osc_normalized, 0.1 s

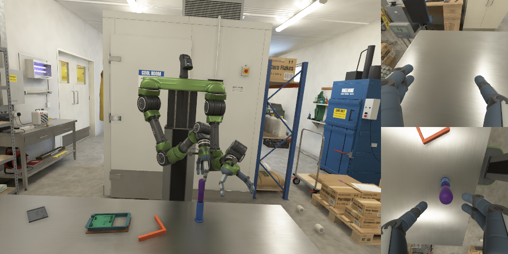R 478 125 1018, 0 0 -100, -99 -17 0, 65, tips 0 -42 145, 12 41 146, -12 40 146. L 633 266 1013, 78 16 -60, 9 -99 -14, 118, tips 0 68 145, 12 -67 146, -12 -67 147. Base. Camera 1473 0 1433, -98 5 -17, 4 100 6

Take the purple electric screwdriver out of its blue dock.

[0.000, 0.000, -0.079, 0.000, 0.000, 0.000, 0.06, 0.000, 0.023, 0.000, 0.000, -0.017, 0.000, 0.000, -0.017, 0.000, 0.000, 0.000, 0.000, 0.000, 0.000, 0.000, -0.87, 0.000, 0.000, 0.000, 0.000, 0.000, 0.000, 0.000, 0.000, 0.000, 0.000, 0.000, 0.000]
